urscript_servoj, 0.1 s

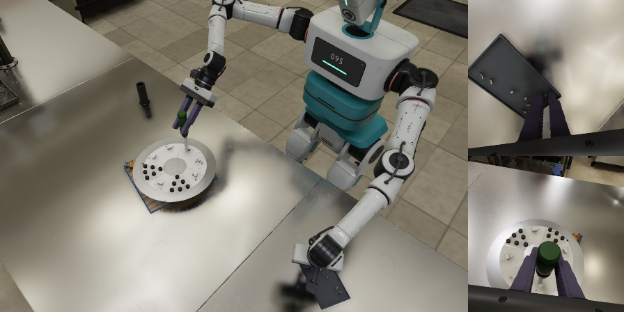R joints 102 57 -110 108 -125 49 59, 619 -254 184, 70 10 -70, 14 -99 0, 30. L joints 77 27 -84 25 -85 92 35, 565 347 18, -22 -17 -96, 60 -80 0, 11. Torso joints 324. Base. Camera 1029 515 1025, -43 -49 -76, -77 64 1
servoj([1.7865, 0.9955, -1.9155, 1.8874, -2.1803, 0.8545, 1.0334]) # right
rq_move(195) # right
servoj([1.3381, 0.4660, -1.4731, 0.4412, -1.4905, 1.6134, 0.6072]) # left
rq_move(233) # left
set_torso([0.324])
set_base([0.000, 0.000, 0.0000])

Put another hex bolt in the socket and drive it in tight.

servoj([1.7804, 0.9940, -1.9165, 1.8845, -2.1845, 0.8511, 1.0358]) # right
rq_move(254) # right
servoj([1.3369, 0.4630, -1.4733, 0.4356, -1.4907, 1.6122, 0.6045]) # left
rq_move(255) # left
set_base([0.000, 0.000, -0.0002])
